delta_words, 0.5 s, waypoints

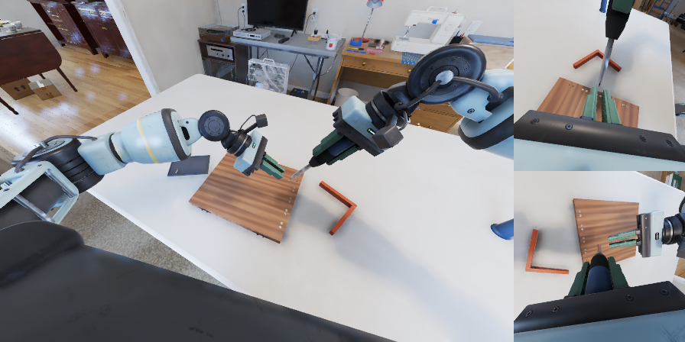R 156 278 281, -47 87 12, -85 -49 21, 32. L 61 368 303, 77 60 -19, -24 0 -97, 10. Base. Head 14 50. Camera 1262, 0 77 64, 100 0 0

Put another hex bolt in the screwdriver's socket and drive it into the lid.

R left 9 down 29 away 56 tipnear 5 tipright 19 close 32 L right 25 down 67 away 17 tipnear 2 tipright 6 open 1 B500500500 E500500
